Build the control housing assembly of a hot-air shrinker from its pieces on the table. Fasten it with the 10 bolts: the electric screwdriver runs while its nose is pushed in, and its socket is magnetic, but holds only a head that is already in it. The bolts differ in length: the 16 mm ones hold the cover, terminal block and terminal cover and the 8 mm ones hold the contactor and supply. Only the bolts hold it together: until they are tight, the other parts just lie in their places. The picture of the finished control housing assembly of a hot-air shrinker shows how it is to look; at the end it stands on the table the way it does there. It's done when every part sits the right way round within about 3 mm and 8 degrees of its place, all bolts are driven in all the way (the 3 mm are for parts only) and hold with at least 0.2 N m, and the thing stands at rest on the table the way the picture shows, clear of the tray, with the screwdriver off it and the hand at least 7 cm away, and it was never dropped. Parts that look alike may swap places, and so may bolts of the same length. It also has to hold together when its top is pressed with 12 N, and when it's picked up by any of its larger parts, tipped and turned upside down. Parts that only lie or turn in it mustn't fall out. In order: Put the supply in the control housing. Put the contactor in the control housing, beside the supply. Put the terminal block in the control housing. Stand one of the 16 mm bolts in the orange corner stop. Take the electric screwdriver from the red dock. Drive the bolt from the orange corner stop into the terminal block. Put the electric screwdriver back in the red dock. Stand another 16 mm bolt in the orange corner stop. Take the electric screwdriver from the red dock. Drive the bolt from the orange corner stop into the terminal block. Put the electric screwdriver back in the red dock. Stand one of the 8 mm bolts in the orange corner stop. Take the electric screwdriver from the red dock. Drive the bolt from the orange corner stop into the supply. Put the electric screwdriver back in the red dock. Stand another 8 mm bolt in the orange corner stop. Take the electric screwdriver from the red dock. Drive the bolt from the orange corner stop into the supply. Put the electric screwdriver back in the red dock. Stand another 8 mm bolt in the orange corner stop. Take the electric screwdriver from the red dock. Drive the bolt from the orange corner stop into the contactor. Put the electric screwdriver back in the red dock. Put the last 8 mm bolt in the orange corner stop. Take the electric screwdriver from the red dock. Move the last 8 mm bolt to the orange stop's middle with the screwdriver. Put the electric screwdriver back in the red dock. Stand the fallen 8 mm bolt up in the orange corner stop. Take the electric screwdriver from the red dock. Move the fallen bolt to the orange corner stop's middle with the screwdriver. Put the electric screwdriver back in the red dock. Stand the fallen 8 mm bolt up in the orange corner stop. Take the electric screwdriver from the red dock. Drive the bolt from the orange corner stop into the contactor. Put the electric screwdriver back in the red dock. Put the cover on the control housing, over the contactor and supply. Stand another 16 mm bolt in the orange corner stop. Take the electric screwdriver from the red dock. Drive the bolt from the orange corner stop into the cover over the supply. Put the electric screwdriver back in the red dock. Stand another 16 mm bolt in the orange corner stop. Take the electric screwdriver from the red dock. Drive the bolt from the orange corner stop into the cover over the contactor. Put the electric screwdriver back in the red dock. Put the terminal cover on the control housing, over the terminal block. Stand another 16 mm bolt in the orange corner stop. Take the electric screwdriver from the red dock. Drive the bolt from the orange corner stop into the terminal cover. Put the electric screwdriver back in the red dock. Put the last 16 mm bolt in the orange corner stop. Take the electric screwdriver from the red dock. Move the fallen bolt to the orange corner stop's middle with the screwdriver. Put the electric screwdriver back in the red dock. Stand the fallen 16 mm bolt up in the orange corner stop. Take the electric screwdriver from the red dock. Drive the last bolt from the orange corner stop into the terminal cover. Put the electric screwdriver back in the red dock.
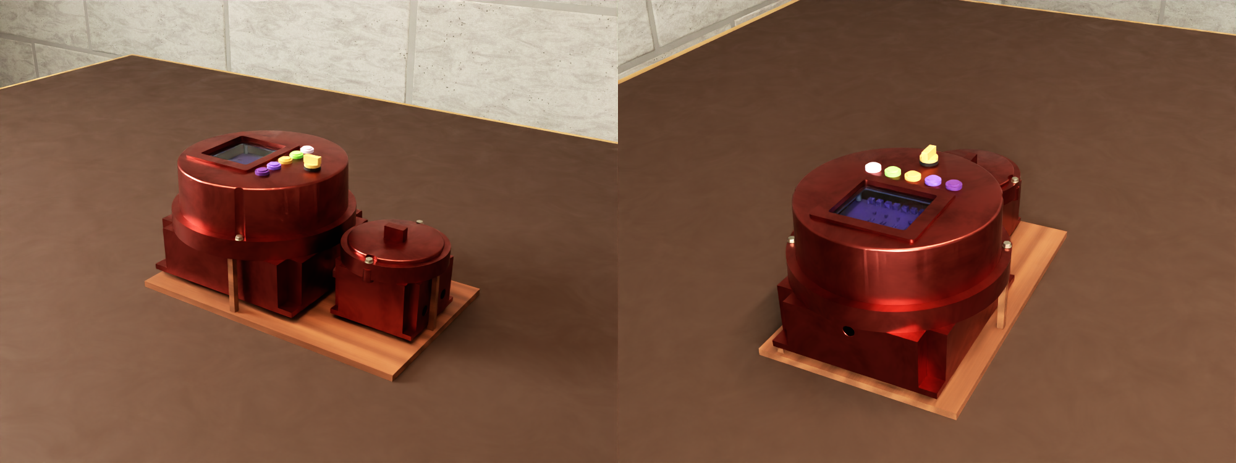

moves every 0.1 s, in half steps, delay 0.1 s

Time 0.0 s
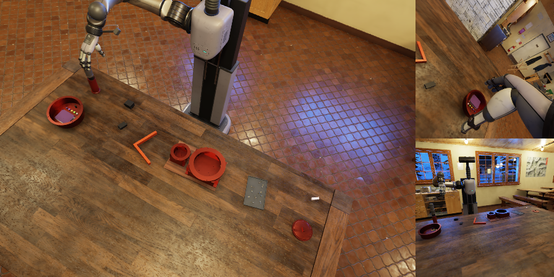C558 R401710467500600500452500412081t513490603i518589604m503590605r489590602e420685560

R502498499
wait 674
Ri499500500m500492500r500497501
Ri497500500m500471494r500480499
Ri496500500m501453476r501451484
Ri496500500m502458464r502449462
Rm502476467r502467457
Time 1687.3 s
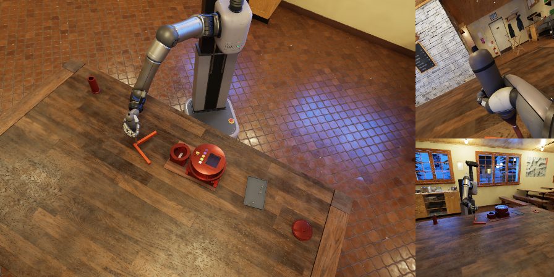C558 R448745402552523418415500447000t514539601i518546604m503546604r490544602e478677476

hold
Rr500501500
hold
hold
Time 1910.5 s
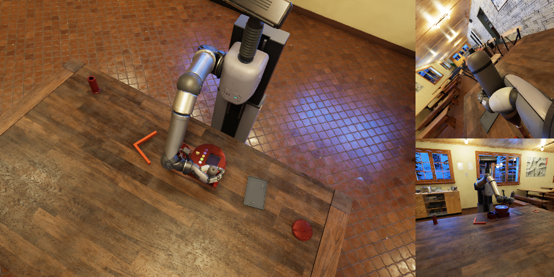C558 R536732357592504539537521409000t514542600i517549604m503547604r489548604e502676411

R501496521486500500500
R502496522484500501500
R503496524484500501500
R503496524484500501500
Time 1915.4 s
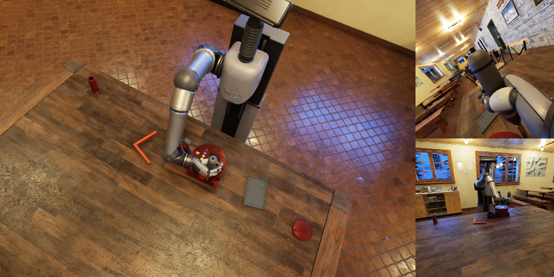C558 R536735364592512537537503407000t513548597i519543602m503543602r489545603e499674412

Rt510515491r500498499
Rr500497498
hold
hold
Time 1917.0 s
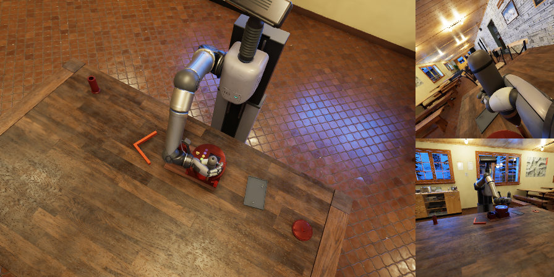C558 R536736364592512537537503407000t513548597i518543602m503543602r490543602e499674412

hold
Rt513515490r500497499
hold
hold
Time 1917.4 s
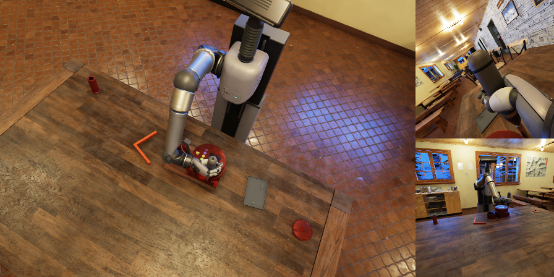C558 R536736364592512537537503407000t513548597i518543602m503543602r489544602e499674412

Rr501500500
R503506501r500501501
hold
Rr500499500
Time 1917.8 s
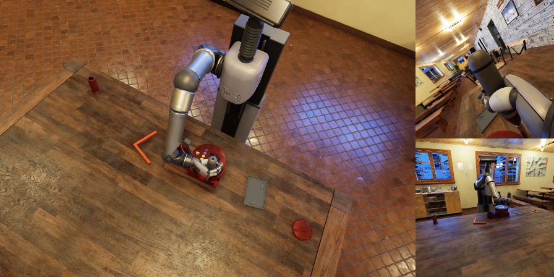C558 R536736364592512537537503407000t513548597i518543602m503543602r490543602e499674412

Rr500499499
R500506500
Rt513514491
Rr500498499
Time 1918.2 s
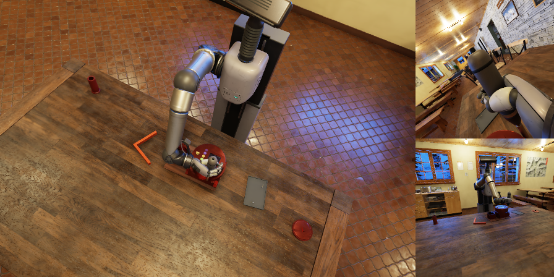C558 R536736364592512537537503407000t513548597i518543602m503543602r489543601e499674412

hold
hold
Rr501499500
hold
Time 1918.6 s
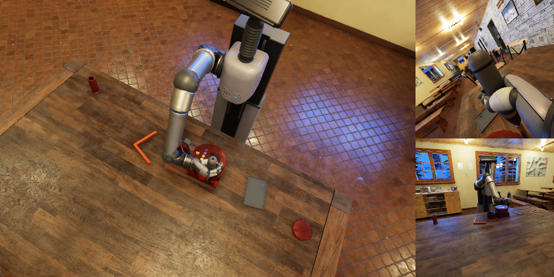C558 R536736364592512537537503407000t513548597i518543602m503543602r489542601e499674412

hold
Rr500499500
Re262630610
hold
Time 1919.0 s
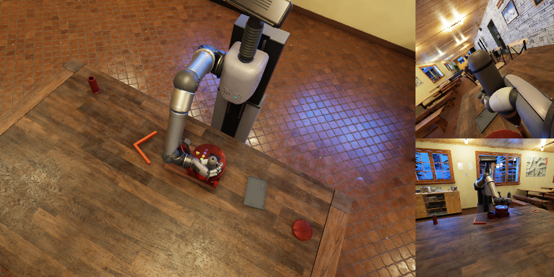C558 R536736364592512538537503407000t513548597i518543602m503543602r490543601e499674412

R485502491t504512493i499490496
R465504489
R471504492
R495508496
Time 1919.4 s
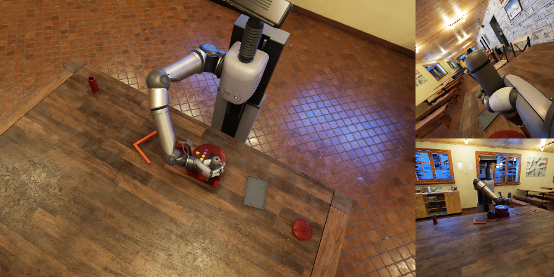C558 R537737365591512540540504408000t513548597i520543602m503543602r490543601e471689425

hold
hold
hold
hold
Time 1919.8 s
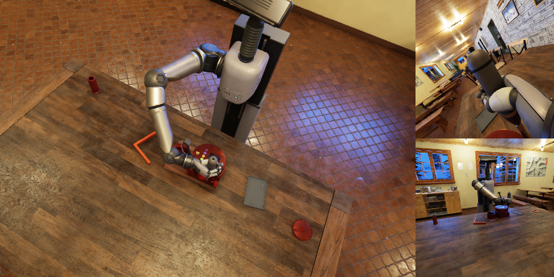C558 R536737364592512538537503407000t513548597i520543602m503543602r490543601e470690427

hold
R502508499
Ri496489495
hold
hold
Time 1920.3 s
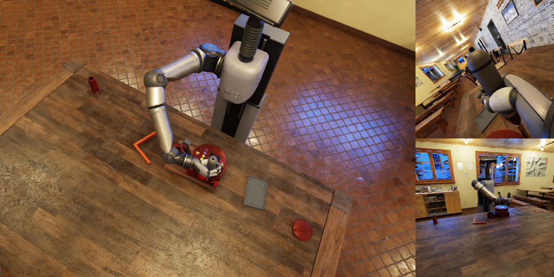C558 R536737364592512537537503407000t512548596i517544603m503543602r490543601e470690427

hold
Rr500500499
hold
Rt506512494r500499500
Rr500499500
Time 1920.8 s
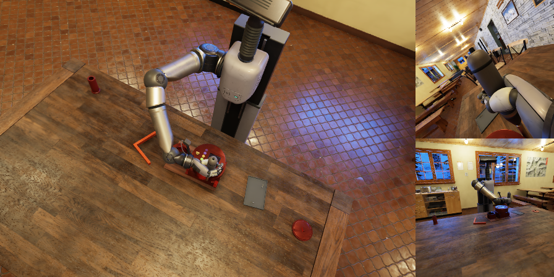C558 R536737364592512537537503407000t511548596i516544603m503543602r490543601e470690427

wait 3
Ri501487494e487526510
hold
hold
R499506498
R499502498
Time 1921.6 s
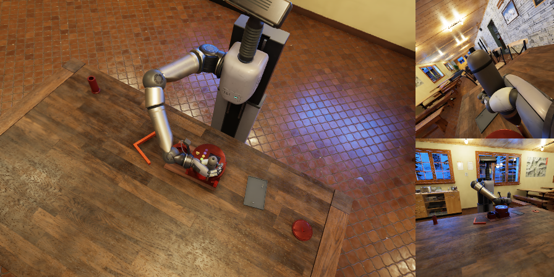C558 R536737364592512537537503407000t511548596i516544603m503543602r490543601e468693428

R499496498
R499492498t507513494
R499486498
R500480496
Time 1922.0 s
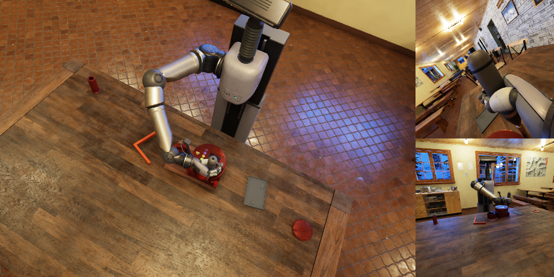C558 R536736364592512537537504407000t511548597i516544603m503543602r490543601e468692428

R501470490t507513493
R502464487
R504472491
R503482493
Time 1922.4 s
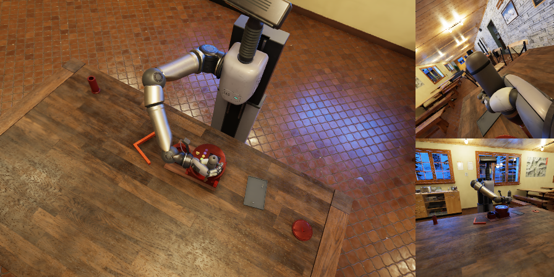C558 R536732363592511537537504407000t510548597i516544603m502544603r490543601e468690428

hold
Rr500500501
hold
hold
Rr500501500
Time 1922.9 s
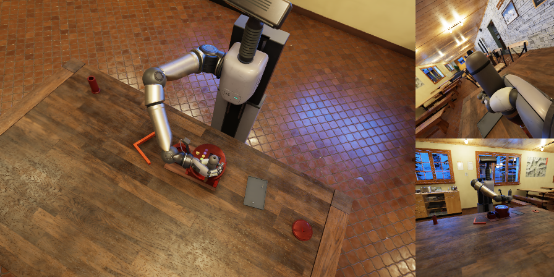C558 R536730362592511537537503407000t510548596i516544603m502544603r489544602e469689428

hold
hold
Rr500497499
Rt508512494r501496498
hold
Rr500499500
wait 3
Rr500500499
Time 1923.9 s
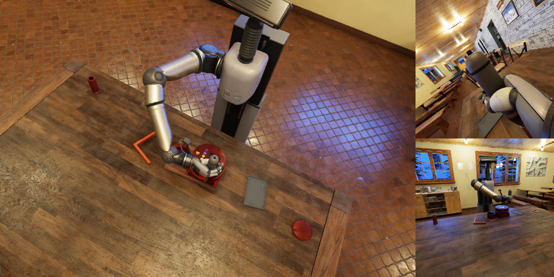C558 R536730362592511537537503407000t510548597i516544603m502544603r489544602e469689428

Rr500501500
Rr500499500
Rr500498499
Rr501497499
Rr500499500
Rr500499500
hold
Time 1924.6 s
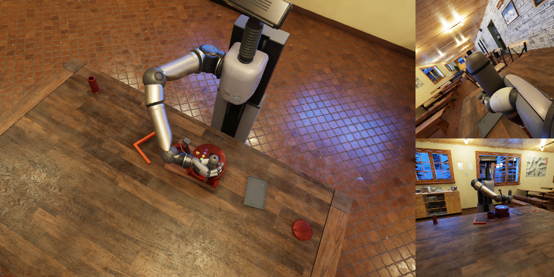C558 R536730362592511537537503407000t510548597i516544602m502544603r489544602e469689428

Rr500499500
Rr501500500
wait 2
Rr500498499
Rr500497499
hold
Rr500499500
Ri501487494
Rr500501500
Rt509512494
Rr500499500
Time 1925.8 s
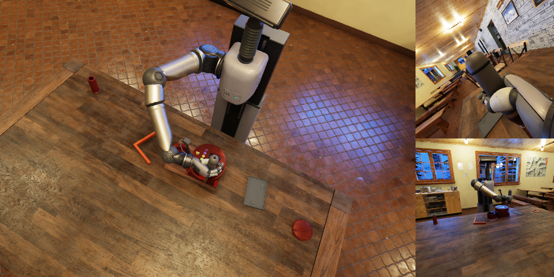C558 R536730362592511537537503407000t510548597i516544602m502544603r489544602e469689428

Rr500498499
hold
Rr500499500
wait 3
Rr499500500
hold
Rr500501500
hold
hold
Rr500497499
hold
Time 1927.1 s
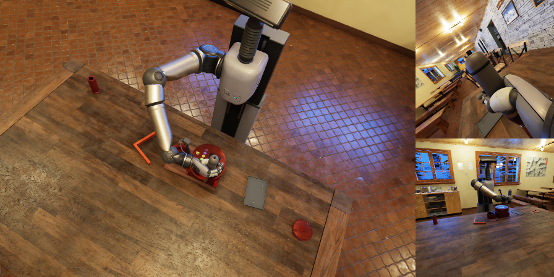C558 R536730362592511537537503407000t510548597i516544602m502544603r489545602e469689428

hold
Rr500501500
Rr500502501
Rr500501501
Rr501498499
hold
Rr500498499
hold
Rr500499500
hold
hold
hold
Rt509511494
hold
hold
hold
hold
Rt509511495
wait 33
Rt510511495
hold
R494502506499500506500t509507498i501490496m501499500
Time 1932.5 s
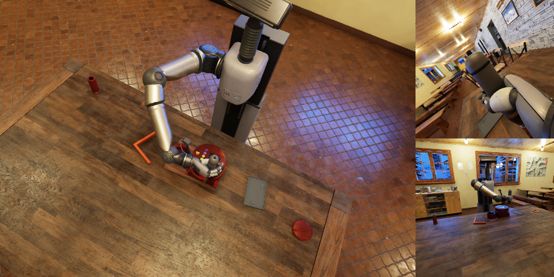C558 R536730362592511537537503407000t511547597i516543602m503543602r489544602e469689428

R483508511499498510500t509504500i501492497m501501500
R462518519500494519500t508501501i501494498
R442530529500492526500t507500501i500496499m501502500
R424538537499490533500t507499502i499497499
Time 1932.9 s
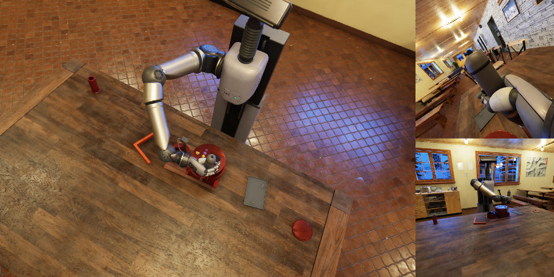C558 R531732364590517539539506408000t512547597i518544603m503543602r489544602e468688429

R414546547500486538500i499497499m500502501
R412548555500484542500t506498503i499497499r501500500
R413548561501482544500m500502501
R419548567502480541500
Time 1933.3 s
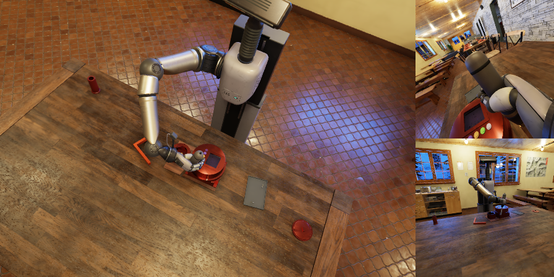C558 R516742373581536546543516411000t512546598i519545603m503544603r489545602e466684433

R424548571502478541500
R428546573502476541500t506498502
R431542575502476541500
R438540578504474540500
